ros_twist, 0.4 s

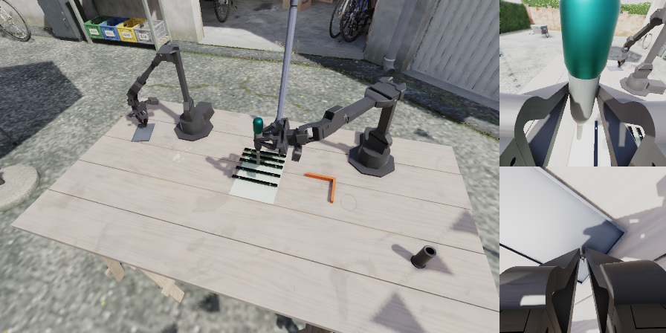R 121 -740 780, 0 0 -100, -59 -81 0, 6. L 409 5 1090, 12 -96 -26, -99 -13 0, 29. Camera 1066 196 1683, -64 -22 -73, -29 96 -3

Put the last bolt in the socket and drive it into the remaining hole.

right_twist: {linear: {x: 0.005, y: -0.002, z: -0.008}, angular: {x: -0.01, y: 0.00, z: 0.00}}
right_gripper: {position: 0.000}
left_twist: {linear: {x: 0.000, y: 0.000, z: 0.001}, angular: {x: 0.00, y: 0.00, z: 0.00}}
left_gripper: {position: 0.019}
